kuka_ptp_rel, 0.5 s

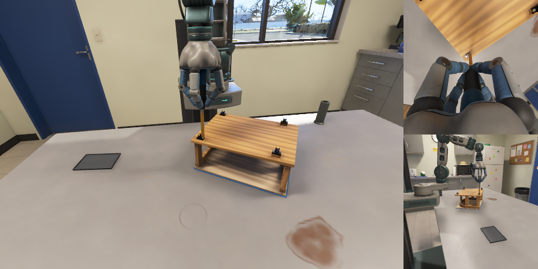R joints -15 34 -1 113 1 66 5, 520 -64 262, 3 -2 -100, 91 -42 3, 16, tips 0 -18 154, 17 0 155, 0 18 155, -17 0 155. Torso joints 582. Base. Camera 1024 -125 448, -86 10 -51, 14 99 -4

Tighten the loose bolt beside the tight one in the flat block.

PTP_REL {A1 -1.92, A2 2.66, A3 1.01, A4 -0.14, A5 -0.03, A6 -0.86, A7 -0.71}
GRIP(1.2)
